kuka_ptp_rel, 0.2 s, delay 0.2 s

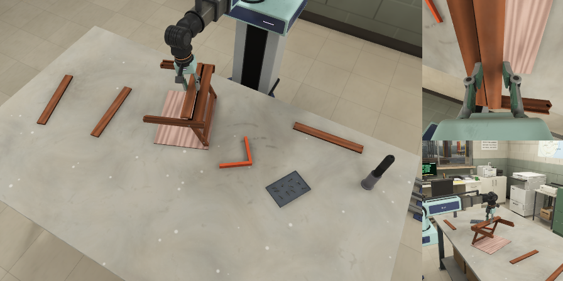R joints 1 93 60 71 8 -95 -22, 632 24 214, -3 16 -99, 36 -92 -16, 36. Torso joints 675. Base. Camera 1374 528 1177, -48 -27 -83, -49 87 0

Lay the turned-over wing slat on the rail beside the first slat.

PTP_REL {A1 -0.03, A2 -0.17, A3 0.1, A4 0.1, A5 -0.22, A6 -0.13, A7 0.09}
GRIP(25.1)
